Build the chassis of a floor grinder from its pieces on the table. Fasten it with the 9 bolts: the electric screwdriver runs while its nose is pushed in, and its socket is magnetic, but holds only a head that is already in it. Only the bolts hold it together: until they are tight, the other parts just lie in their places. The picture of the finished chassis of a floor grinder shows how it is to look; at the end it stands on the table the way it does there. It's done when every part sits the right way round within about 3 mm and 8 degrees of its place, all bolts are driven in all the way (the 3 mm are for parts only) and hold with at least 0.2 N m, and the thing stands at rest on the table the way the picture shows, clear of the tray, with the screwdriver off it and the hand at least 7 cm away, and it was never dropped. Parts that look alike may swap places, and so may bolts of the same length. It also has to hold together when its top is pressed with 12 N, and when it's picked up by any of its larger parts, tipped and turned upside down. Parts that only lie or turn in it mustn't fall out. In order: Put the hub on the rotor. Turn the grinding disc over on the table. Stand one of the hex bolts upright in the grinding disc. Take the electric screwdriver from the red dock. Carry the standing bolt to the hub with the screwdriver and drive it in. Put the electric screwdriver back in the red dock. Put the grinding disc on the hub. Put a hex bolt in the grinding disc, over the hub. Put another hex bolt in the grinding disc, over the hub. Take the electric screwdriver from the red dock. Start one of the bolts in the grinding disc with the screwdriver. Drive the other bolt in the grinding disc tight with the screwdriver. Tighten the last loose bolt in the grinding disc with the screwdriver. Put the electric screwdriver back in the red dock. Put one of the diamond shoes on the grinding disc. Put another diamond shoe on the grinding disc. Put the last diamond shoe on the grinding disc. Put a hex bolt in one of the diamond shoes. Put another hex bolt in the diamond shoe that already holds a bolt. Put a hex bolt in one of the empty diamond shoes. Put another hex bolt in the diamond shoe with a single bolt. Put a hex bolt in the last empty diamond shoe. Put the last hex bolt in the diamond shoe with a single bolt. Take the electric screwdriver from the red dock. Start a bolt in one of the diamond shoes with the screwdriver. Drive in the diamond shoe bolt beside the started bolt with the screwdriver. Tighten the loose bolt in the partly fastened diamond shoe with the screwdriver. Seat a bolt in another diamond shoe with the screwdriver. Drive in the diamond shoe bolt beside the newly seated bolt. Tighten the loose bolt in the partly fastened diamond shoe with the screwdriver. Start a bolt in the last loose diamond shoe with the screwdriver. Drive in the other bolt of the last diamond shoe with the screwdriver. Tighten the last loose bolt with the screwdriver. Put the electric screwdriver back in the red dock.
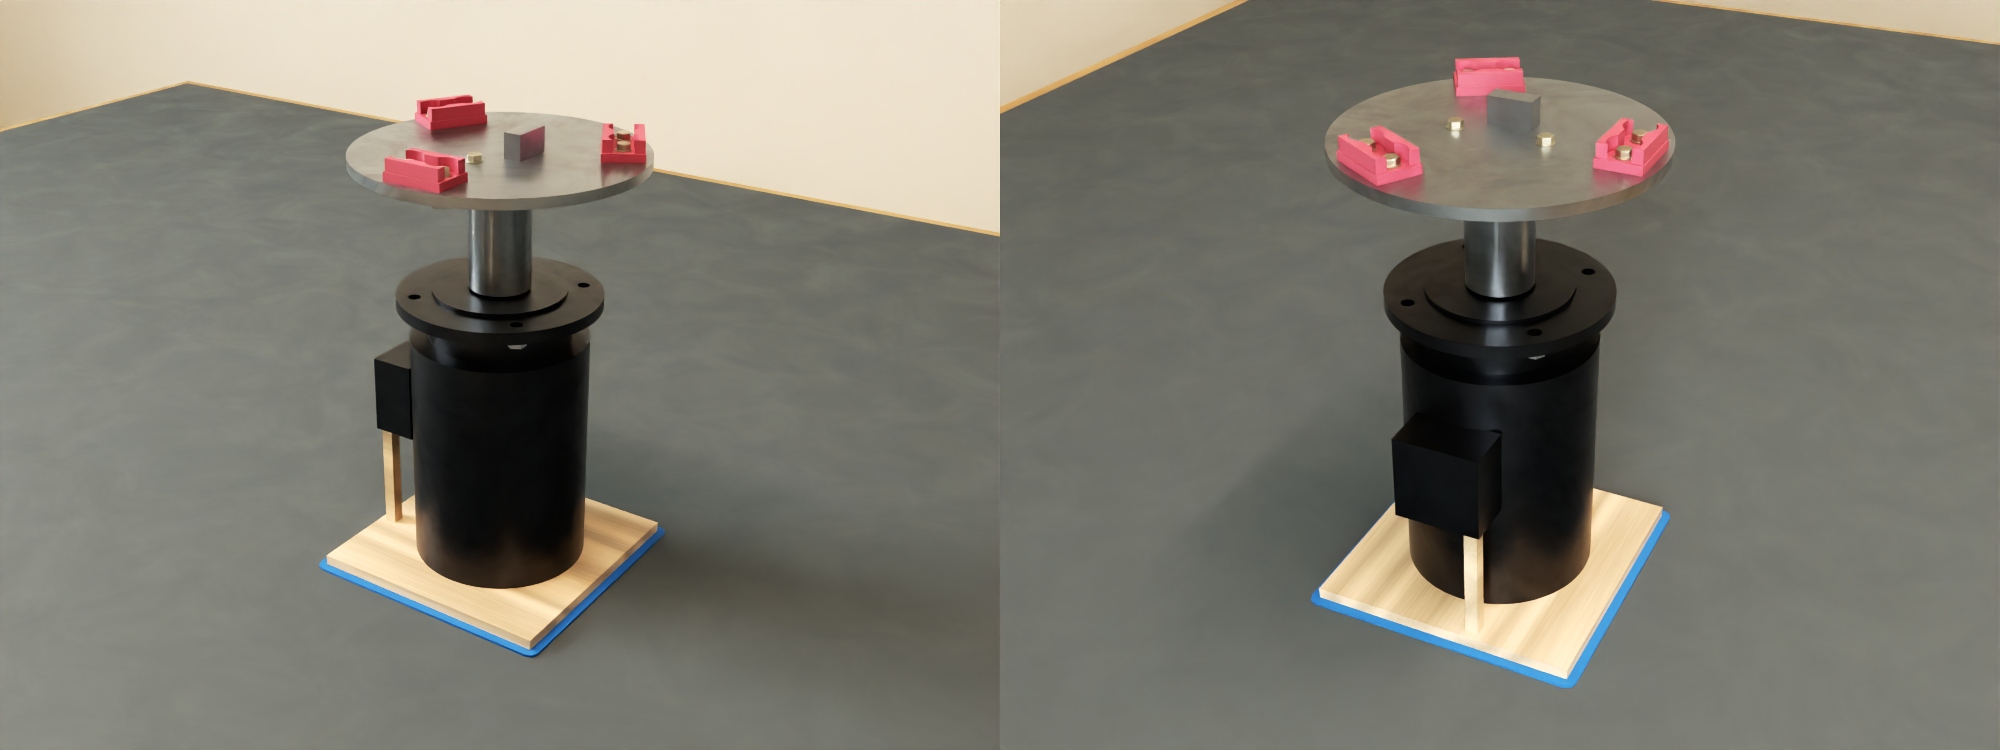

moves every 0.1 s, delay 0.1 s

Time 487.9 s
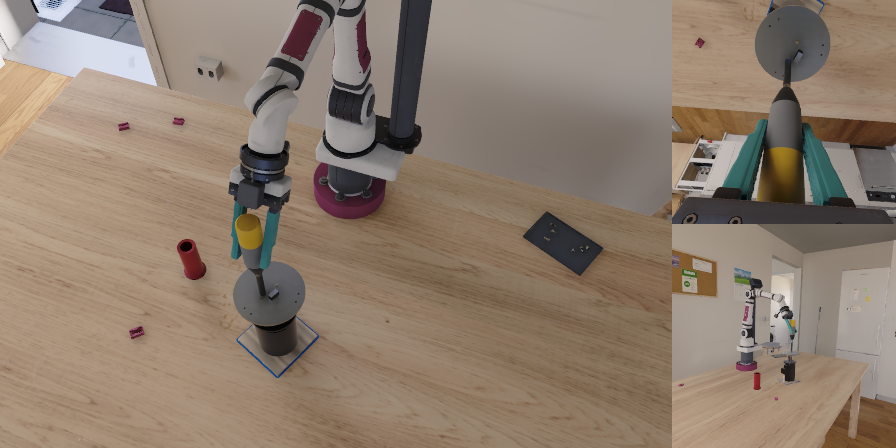C555 R468699367481586454593501463037

R500502500
hold
R501501500
hold
hold
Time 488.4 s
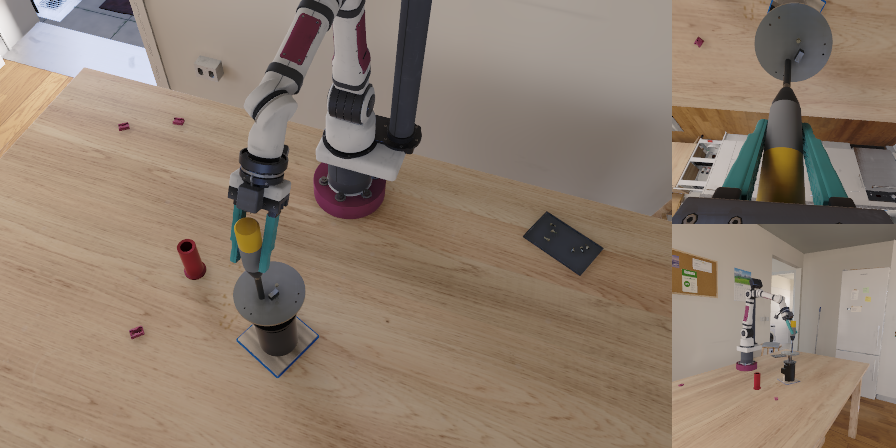C555 R468700367480586453593501463037

hold
hold
hold
hold
hold
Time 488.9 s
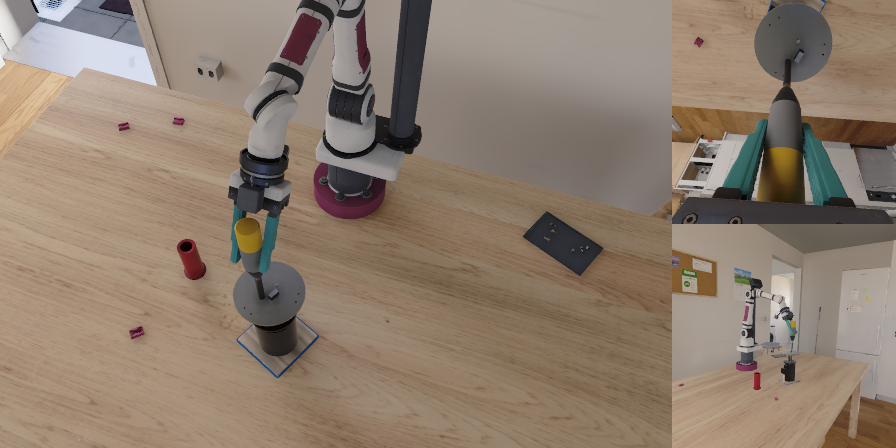C555 R468700367480586453593501463037

hold
hold
hold
hold
hold
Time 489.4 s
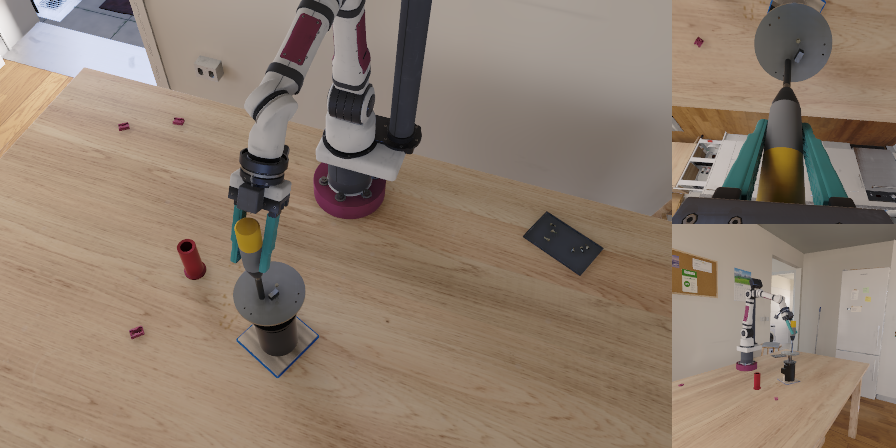C555 R468700367480586453593501463037

hold
hold
hold
hold
hold
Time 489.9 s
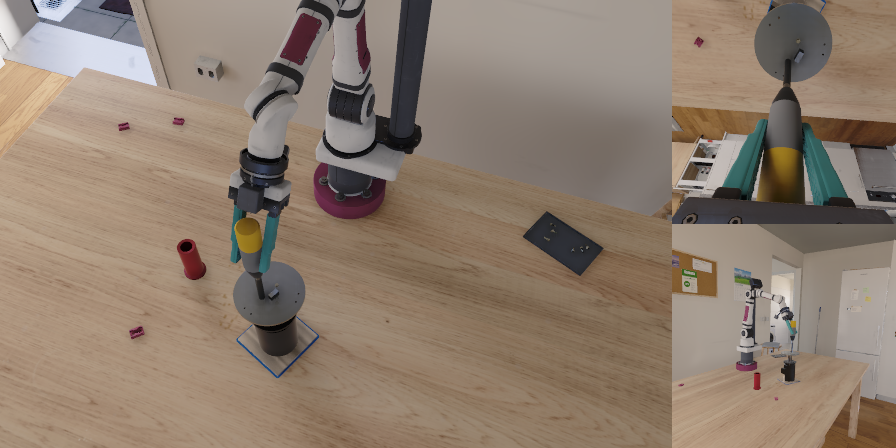C555 R468700367480586453593501463037

hold
hold
hold
R500500500
R500502500
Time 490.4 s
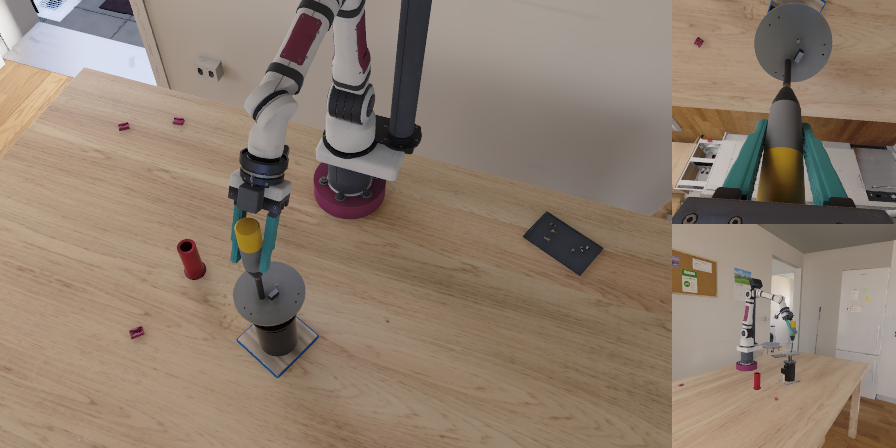C555 R468700367481586453593501463037

R500503500
R500503500
R500503500
hold
R500503500
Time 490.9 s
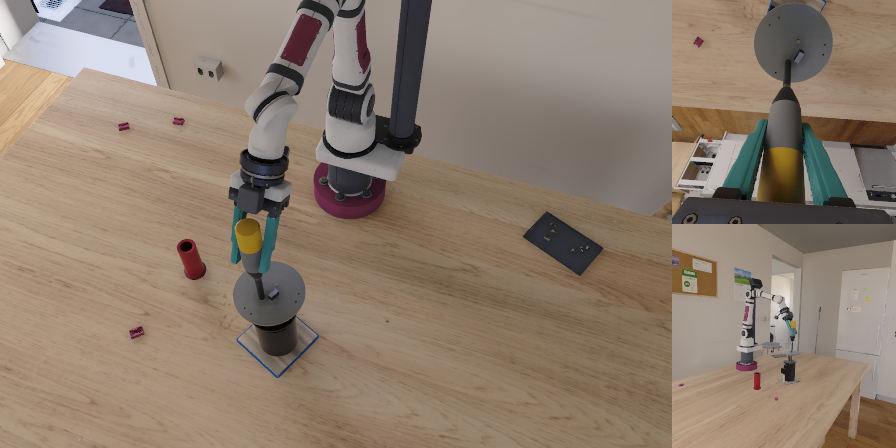C555 R468700367480586453593501463037

hold
R500503500
hold
hold
R500503500
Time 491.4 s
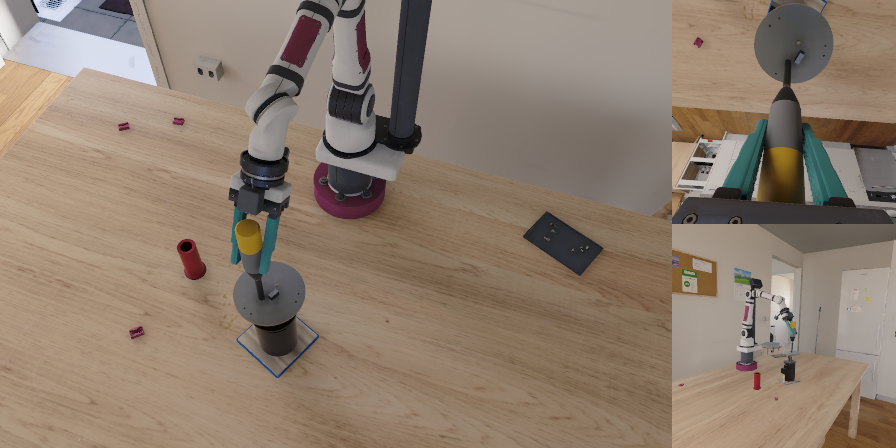C555 R468701367480586453593501463037

hold
hold
hold
R500503500
hold
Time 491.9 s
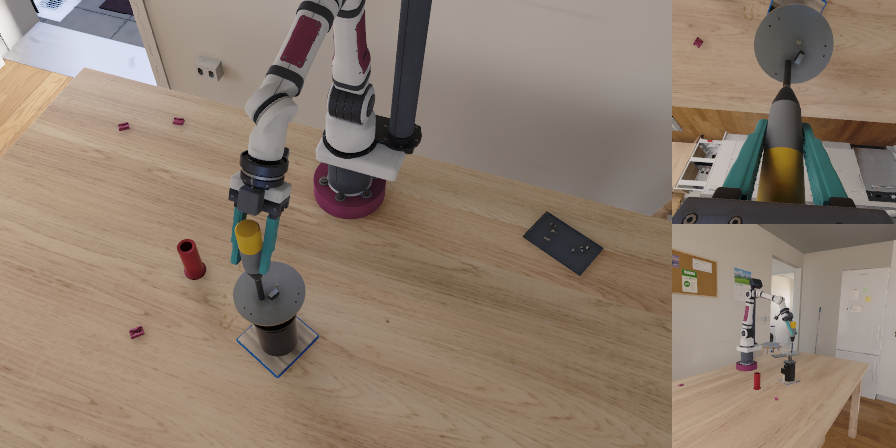C555 R468701367480586453593501463037

R500504500
hold
hold
hold
hold
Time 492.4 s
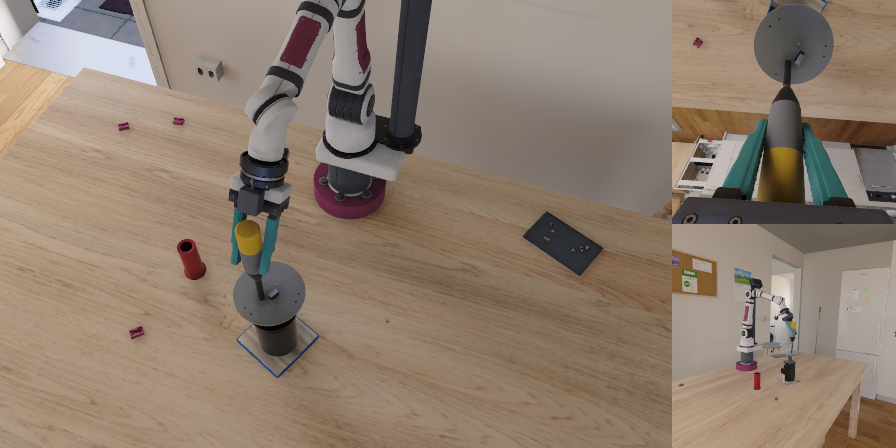C555 R468701367480586453593501463037

hold
R500503500
R500504500
hold
hold
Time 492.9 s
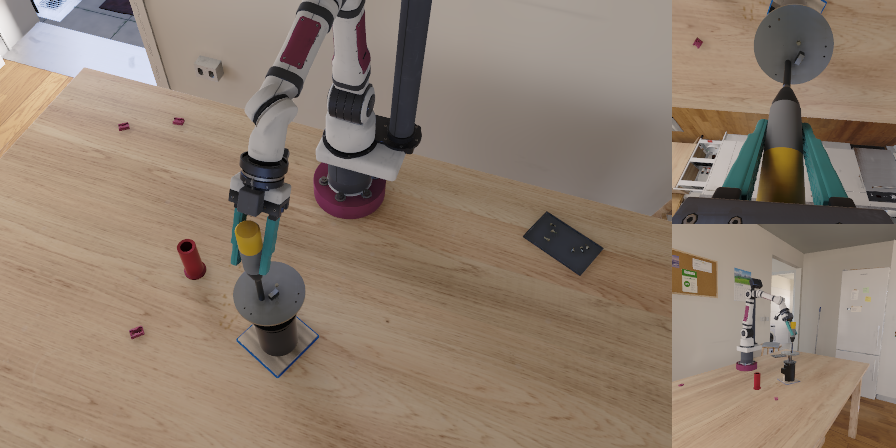C555 R468702367480586453593501463037

hold
hold
hold
R500503500
R500504500
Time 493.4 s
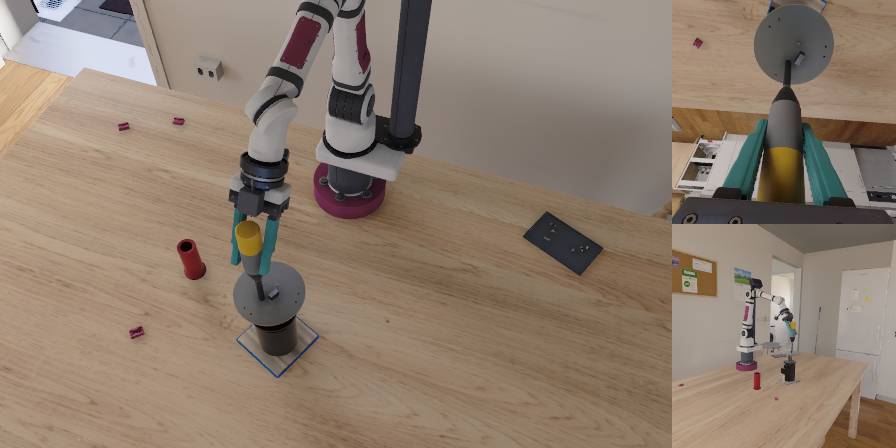C555 R468702367480586453593501463037

hold
hold
hold
hold
hold
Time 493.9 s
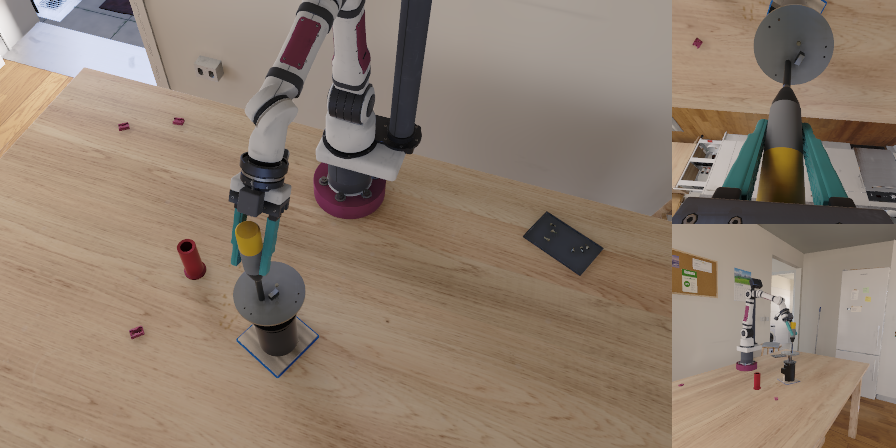C555 R468702367480586453593501463037

R500504500
hold
hold
R500502500
R500500500
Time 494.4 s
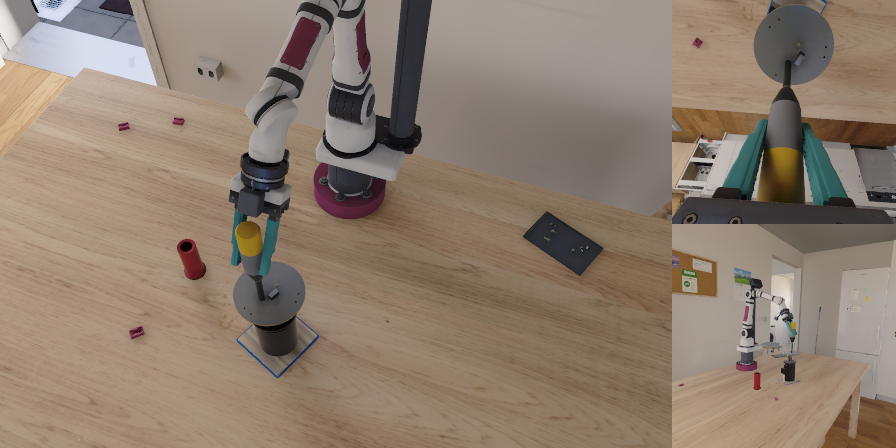C555 R468702367480586453593501463037

R500499500
R500502500
hold
R500504500
R500503500
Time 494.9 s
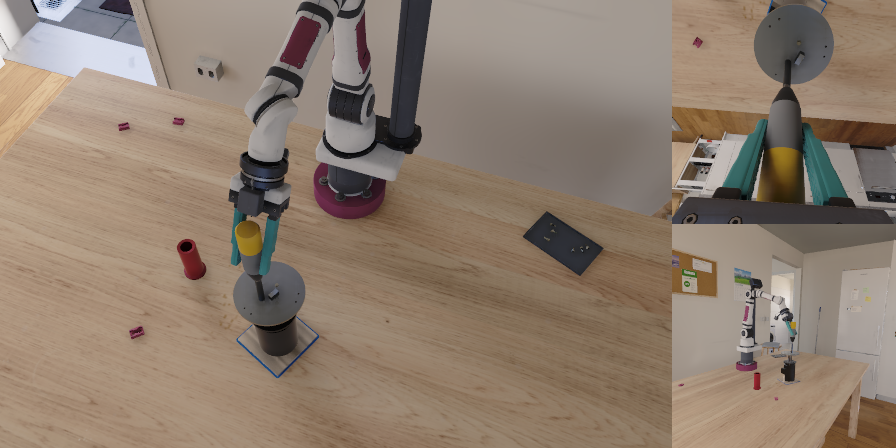C555 R468701367481586453593501463037

hold
R500503500
hold
hold
hold
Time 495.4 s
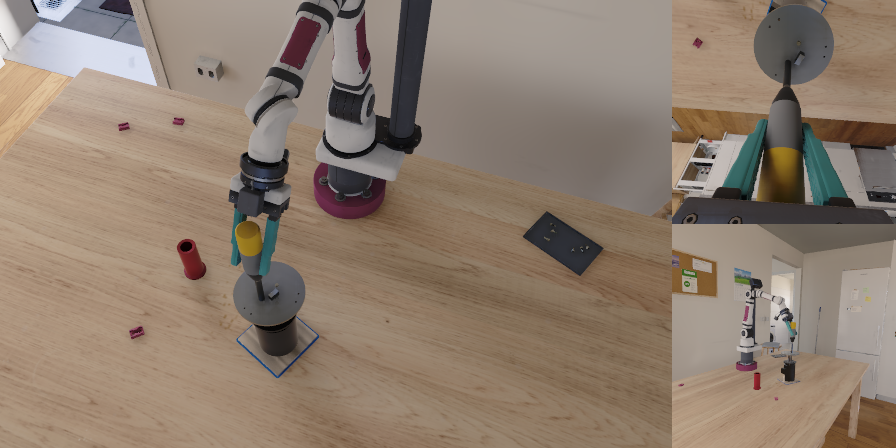C555 R468702367480586453593501463037

hold
hold
hold
hold
hold
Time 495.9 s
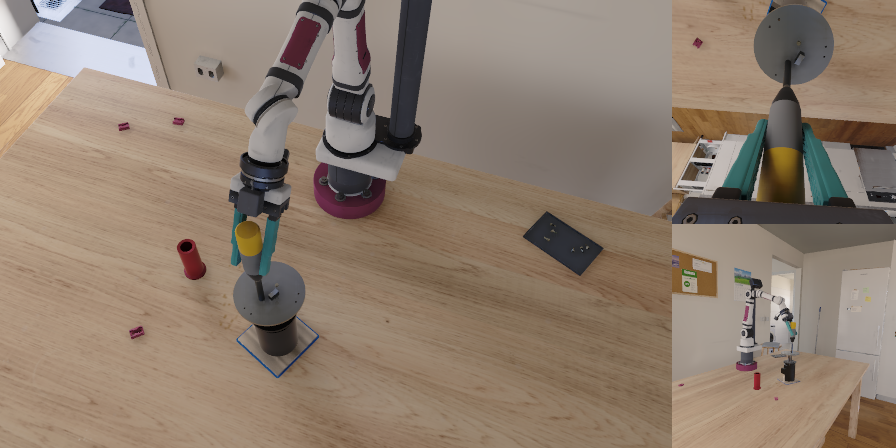C555 R468702367480586453593501463037

hold
hold
hold
hold
hold
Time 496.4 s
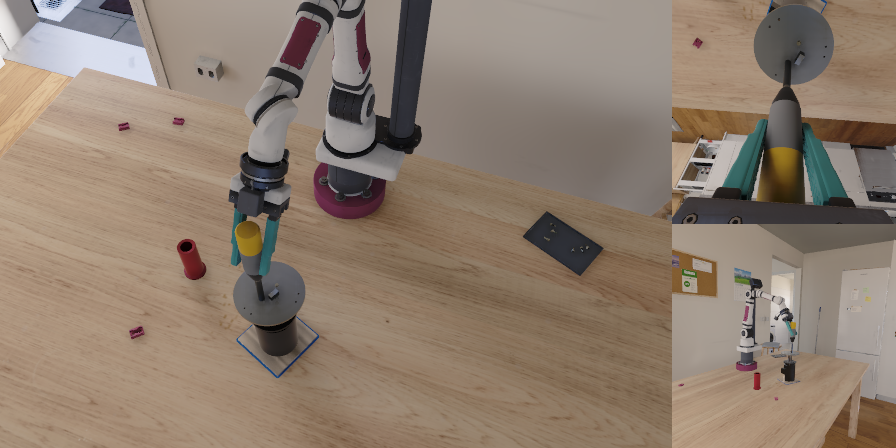C555 R468702367480586453593501463037

hold
hold
hold
hold
hold
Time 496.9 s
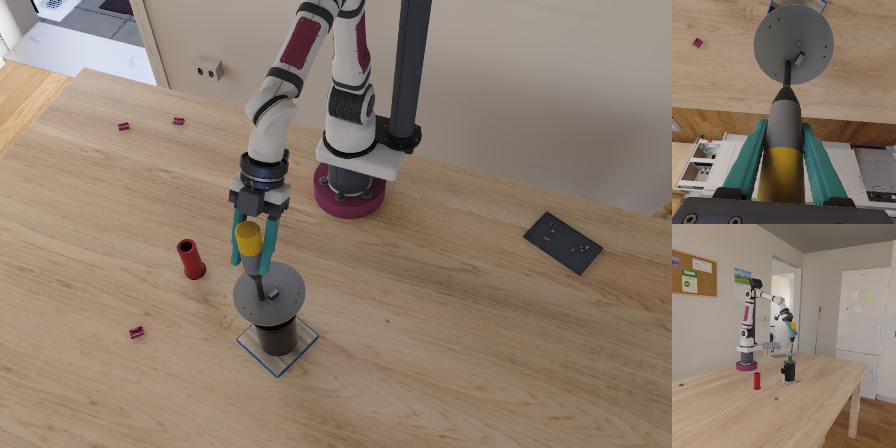C555 R468702367480586453593501463037

hold
hold
hold
hold
hold
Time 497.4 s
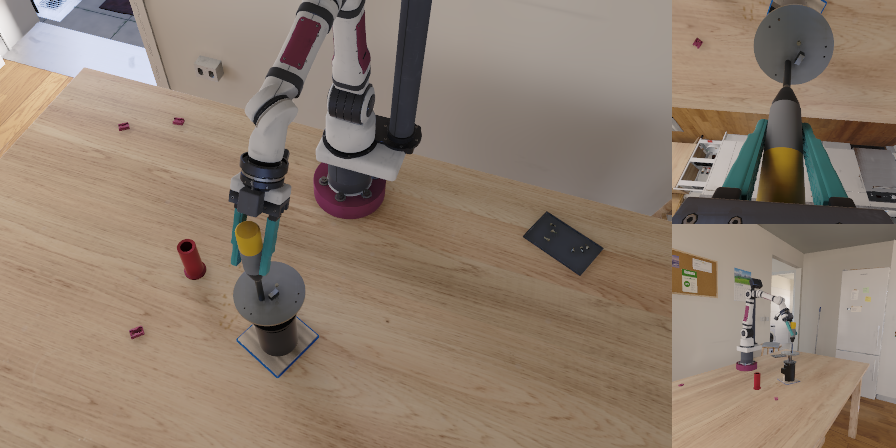C555 R468702367480586453593501463037

hold
hold
hold
hold
hold
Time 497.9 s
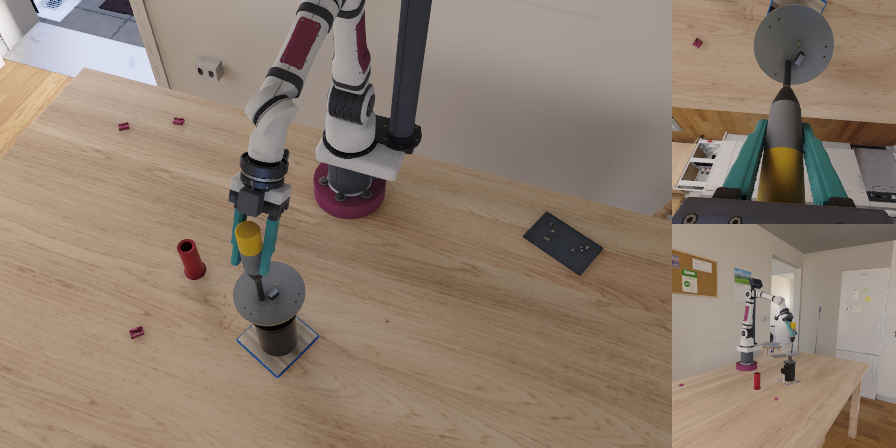C555 R468702367480586453593501463037

hold
hold
hold
hold
hold
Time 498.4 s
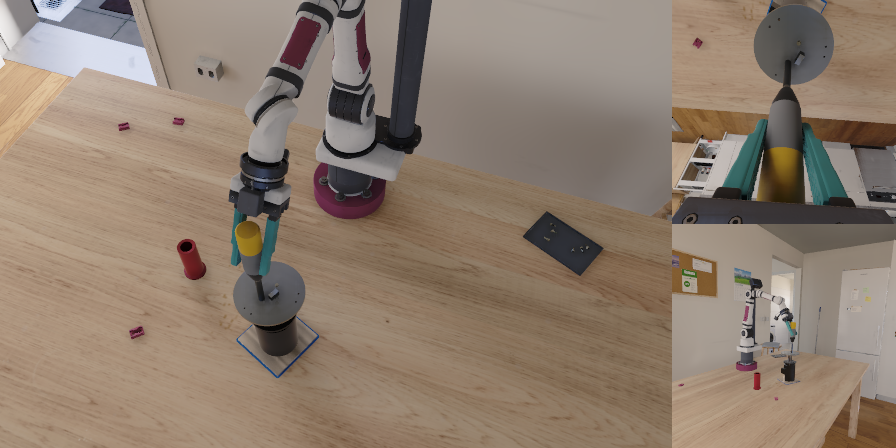C555 R468702367480586453593501463037

hold
hold
hold
hold
hold
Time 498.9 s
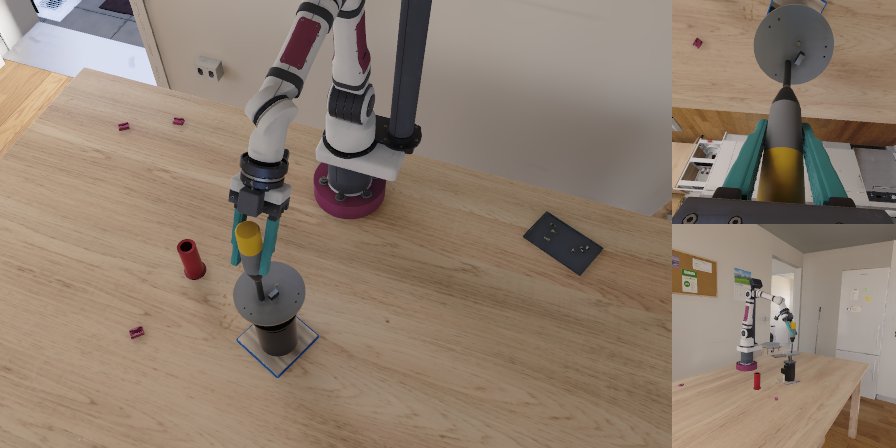C555 R468702367480586453593501463037

hold
hold
hold
hold
hold
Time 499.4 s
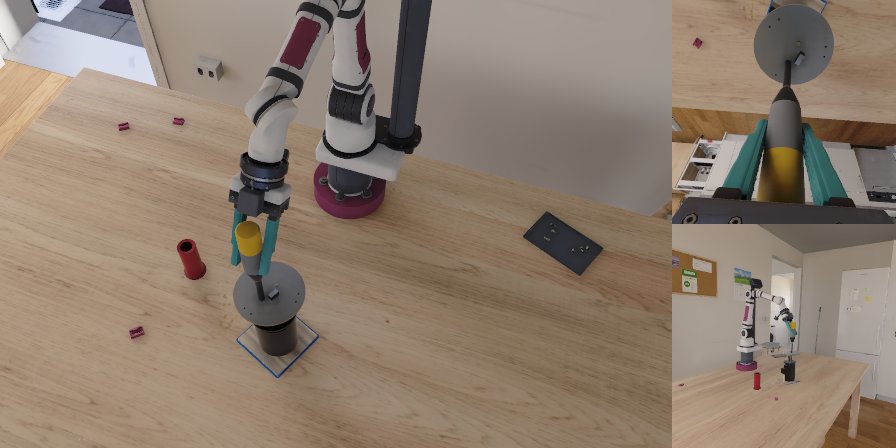C555 R468702367480586453593501463037

hold
hold
hold
hold
hold
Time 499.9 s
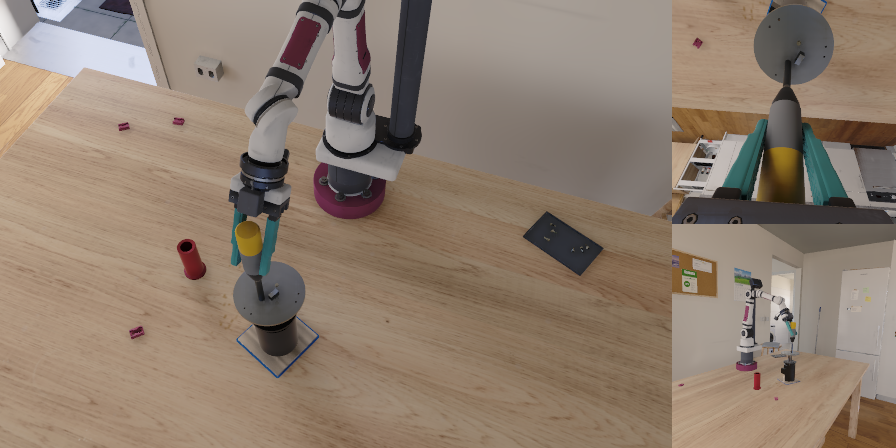C555 R468702367480586453593501463037

hold
hold
hold
hold
hold
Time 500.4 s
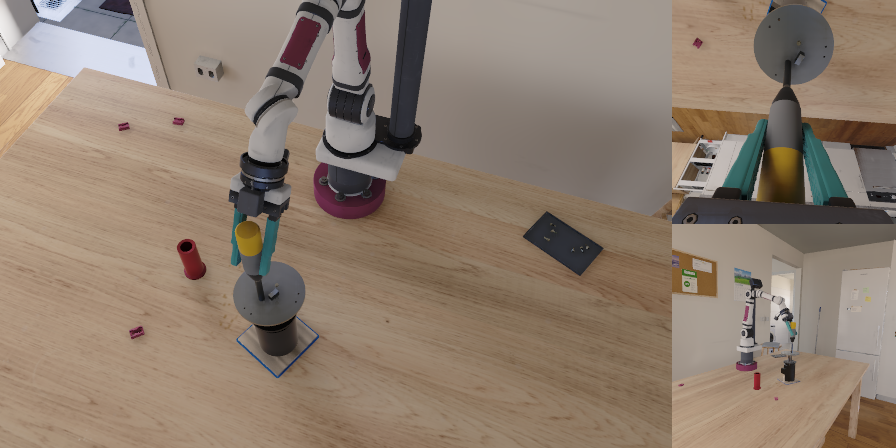C555 R468702367480586453593501463037

hold
hold
hold
hold
hold
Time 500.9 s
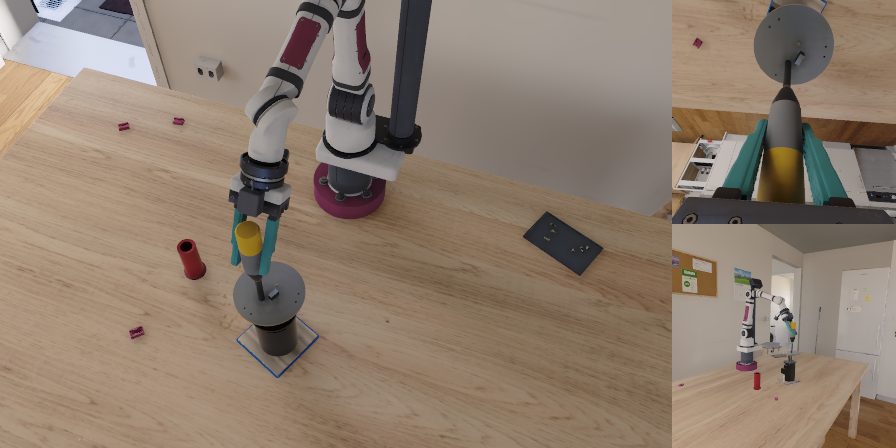C555 R468702367480586453593501463037

hold
hold
hold
hold
hold
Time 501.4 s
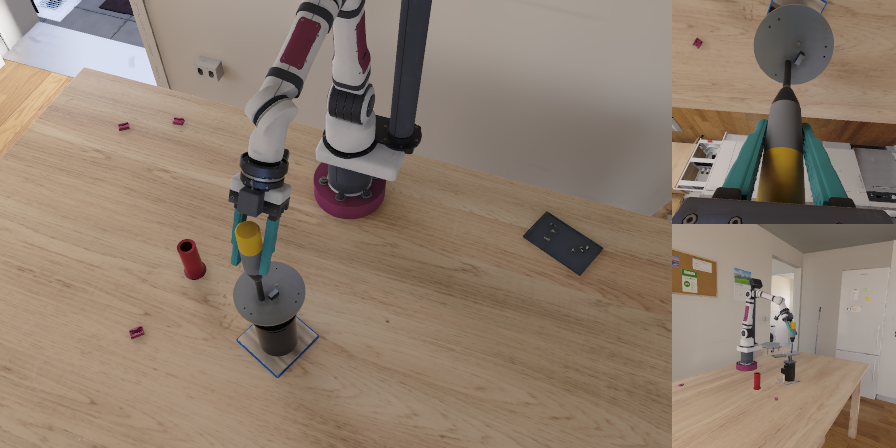C555 R468702367480586453593501463037

hold
hold
hold
hold
hold
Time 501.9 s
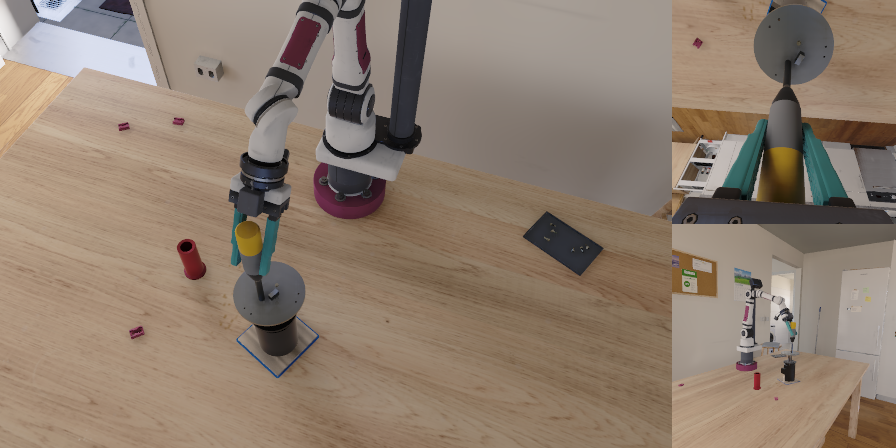C555 R468702367480586453593501463037

hold
hold
hold
hold
hold
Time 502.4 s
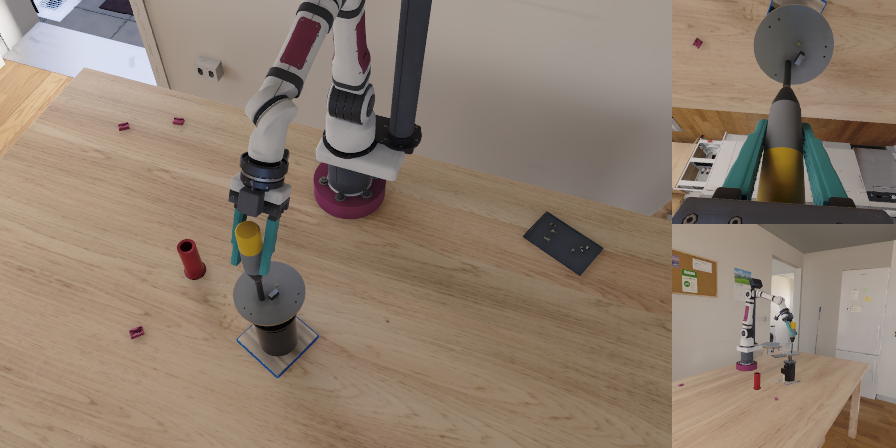C555 R468702367480586453593501463037

hold
hold
hold
hold
hold
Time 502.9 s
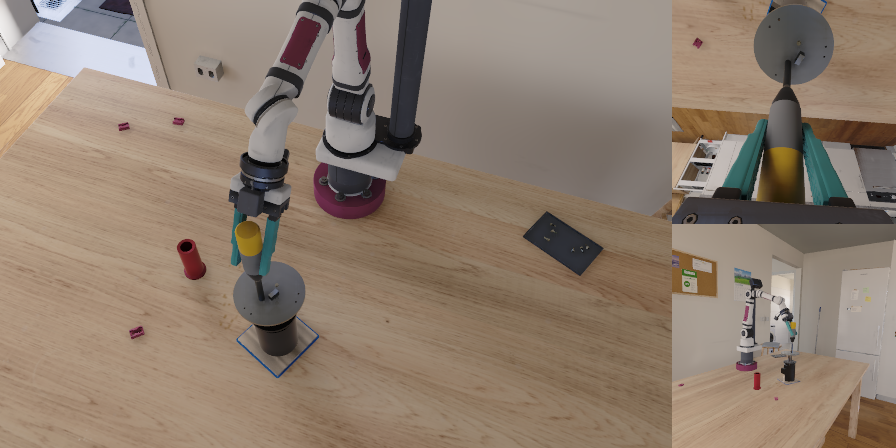C555 R468702367480586453593501462037

hold
hold
hold
hold
hold
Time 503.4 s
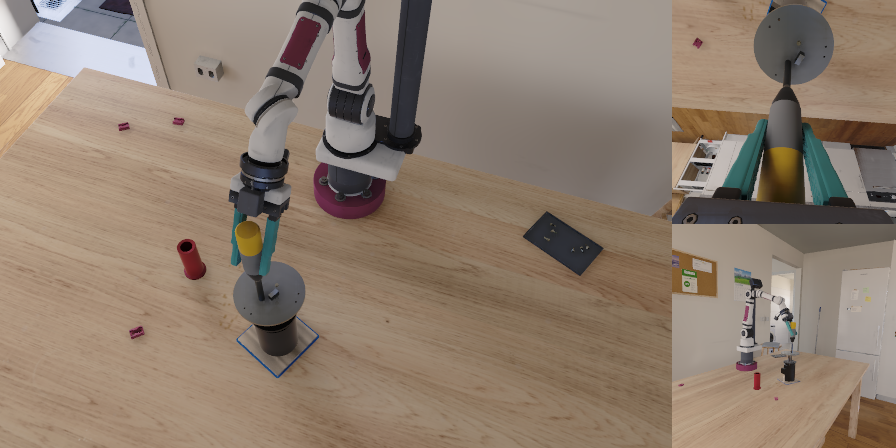C555 R468702367480586453593501463037

hold
R500502500
R500501500
R500497500
R500490501
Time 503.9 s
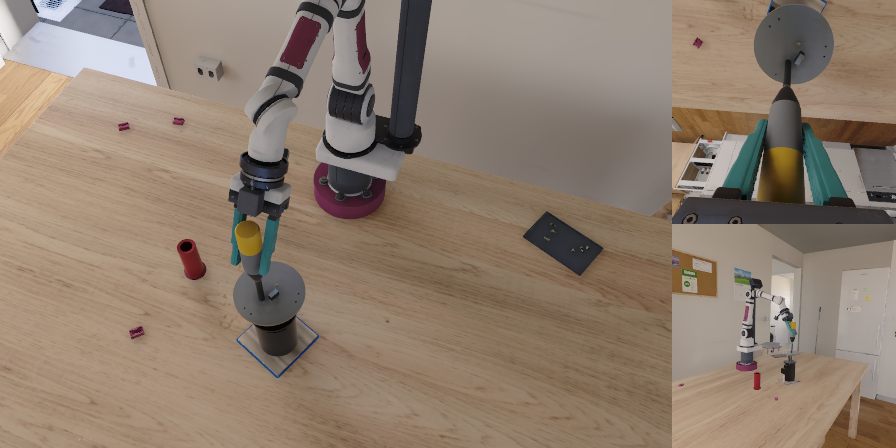C555 R468701367480586453593501463037

R495484504500502502500
R481480514501506507500
R468484524500511510500
R461494532500517508500
R460504536500522505500
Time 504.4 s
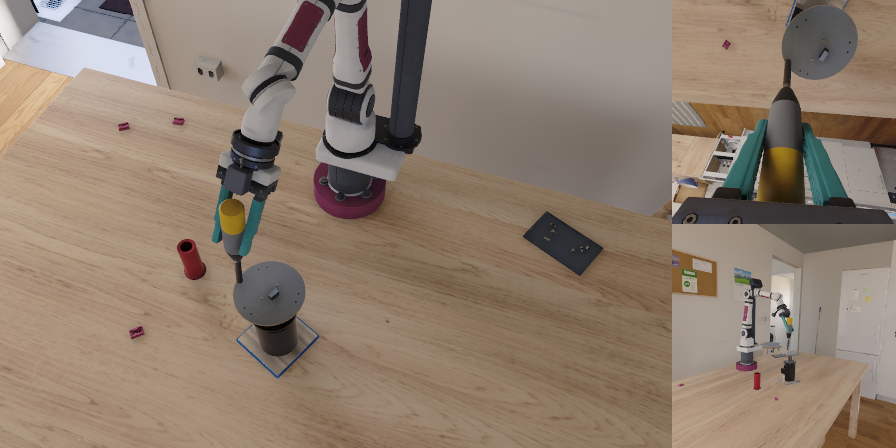C555 R457695376465584457586510449037

R462513537500526501500
R465519537500528497500
R467523536499528496500
R469524535499527496500
R469525536499527497500
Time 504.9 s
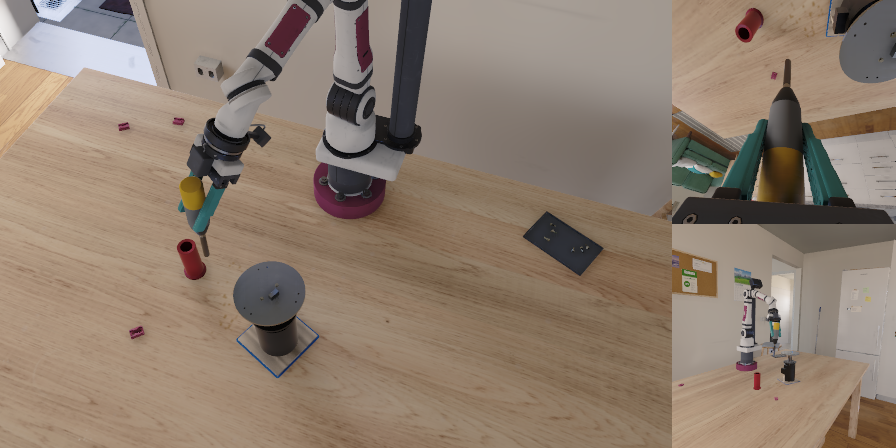C555 R440704393453585474557506418037

R469526537498528497500
R469525537498528498500
R470528535498527498500
R477534527498521499500
R486541518499514500500
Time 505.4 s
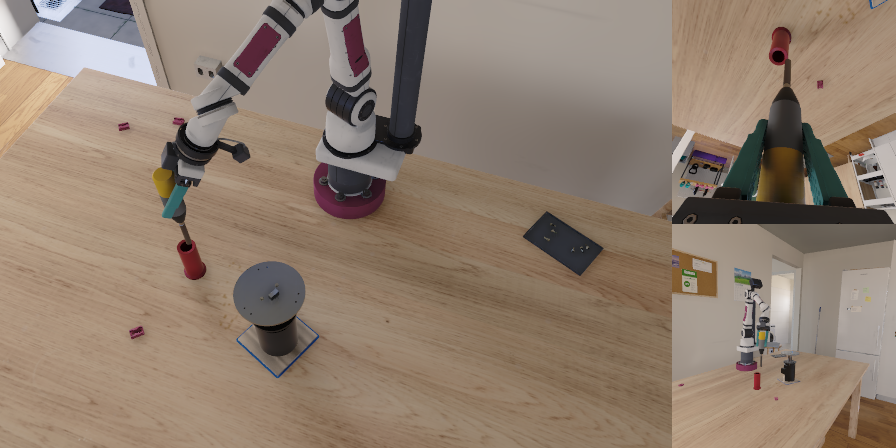C555 R422720412450587495510500401037

R494546510500507500500
R499546504
R501539501
R501531500
R501523500
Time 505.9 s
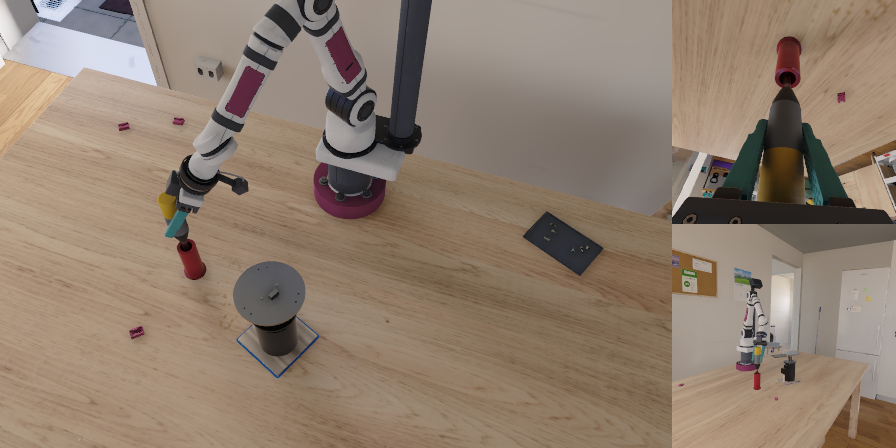C555 R420740415450587498504500400037

R501516499
hold
R501502500
hold
hold
hold
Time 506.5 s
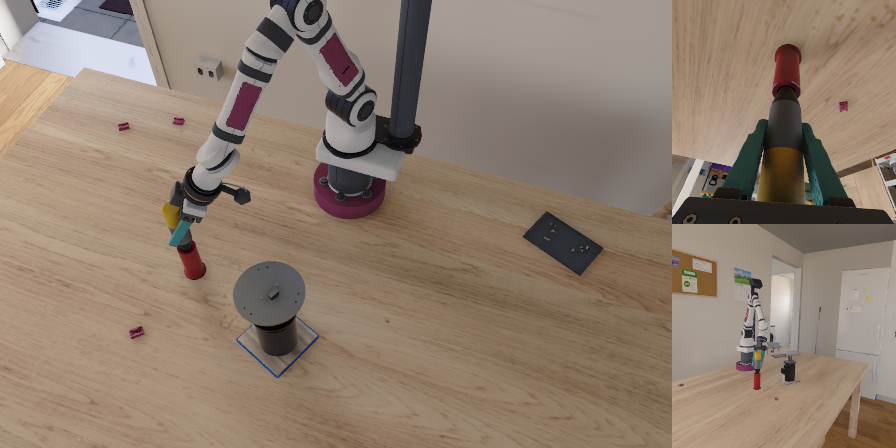C555 R421746415450587498504500400037

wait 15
R500500500
R500503500
R500505500
R501505500
R500504500500500500519
hold
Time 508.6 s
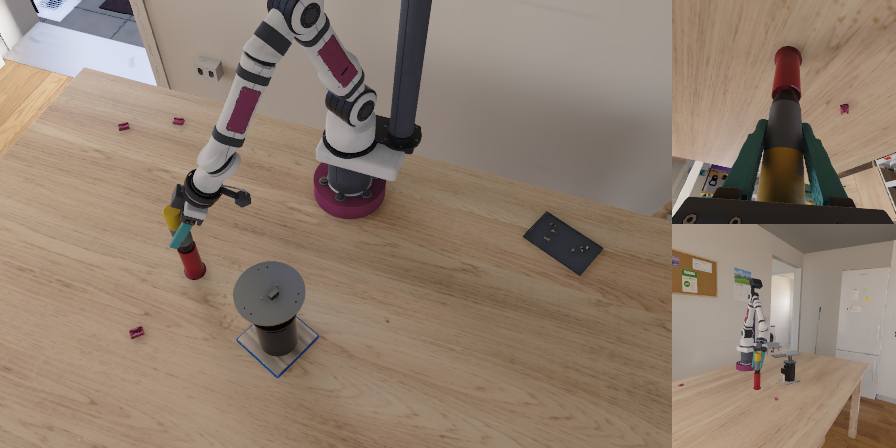C555 R421749415450587498504500400037

hold
hold
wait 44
R501500500
R502499500
R505497500
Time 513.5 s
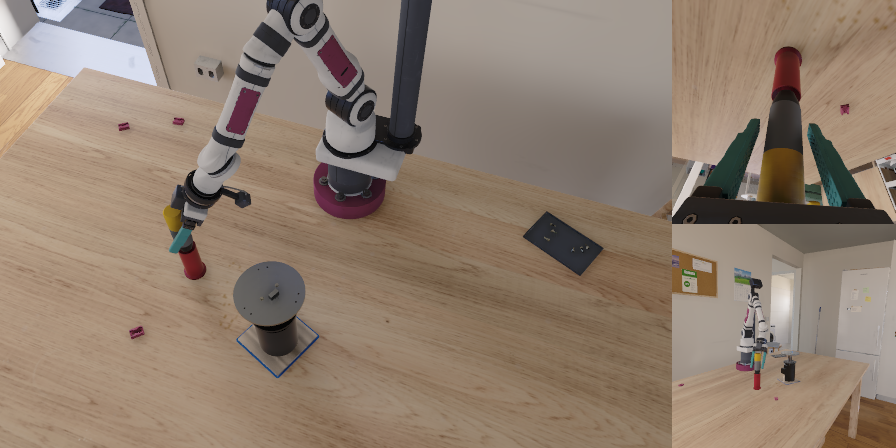C555 R421749415450587498504500400056

R511494500
R519491501
R529486502
R533477502
R525465501502502500500
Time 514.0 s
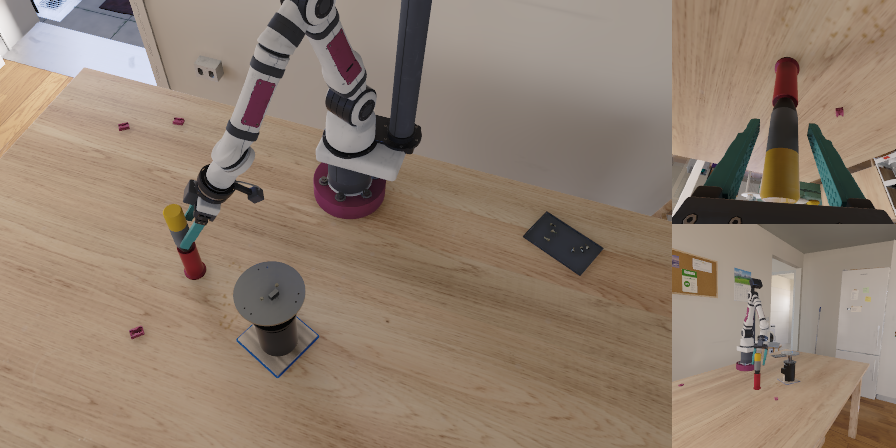C555 R429745415450586498504500400056

R513456498504504500471
R500454491503503498500
R487458483502502497500
R473470477501500497500
R463483473500497498500
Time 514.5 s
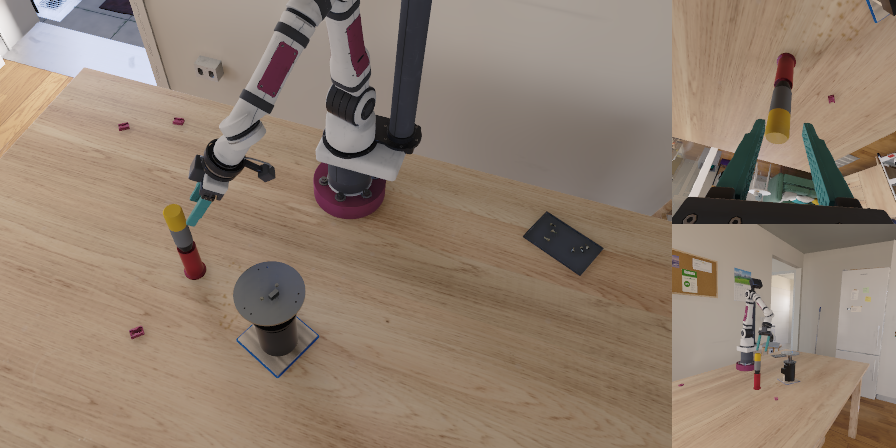C555 R432722411451587503500504400029

R459497472501496498500
R460510473503496496500
R466525474505495492500
R473536477506494490500
R480544480505493489500
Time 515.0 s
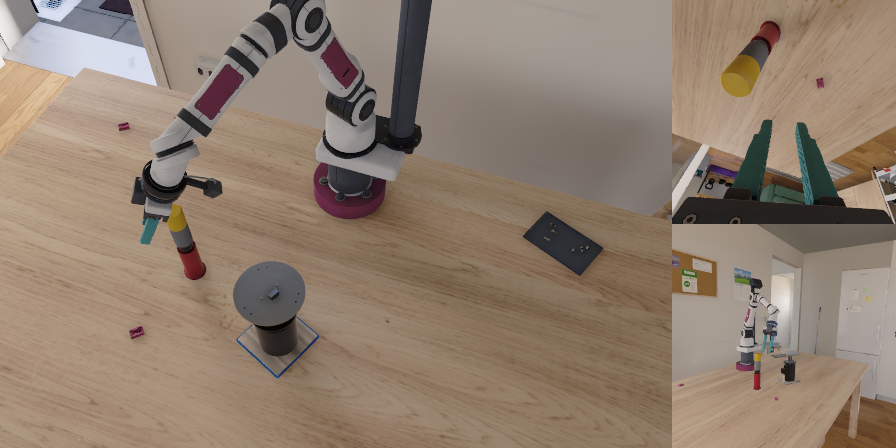C555 R413726397461592506508510401027

R485547482504493489500
R487548482503492489500
R487549482502491488500
R485548481500491488500
R484546480498490488500
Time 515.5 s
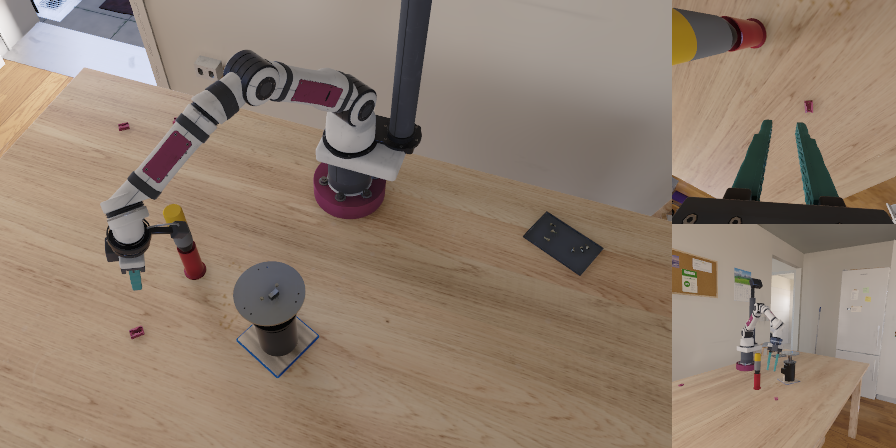C555 R406751387481598510524514404027

R484544480496489489500
R487542482494490490500
R491538487494492493500
R494532492495495496500
R496524495
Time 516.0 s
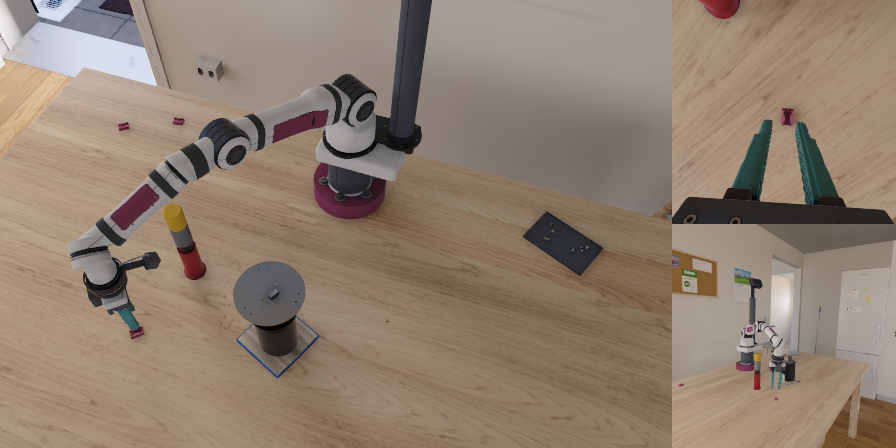C555 R401770379498600503540504408027

R498516498
R499508499
hold
hold
hold
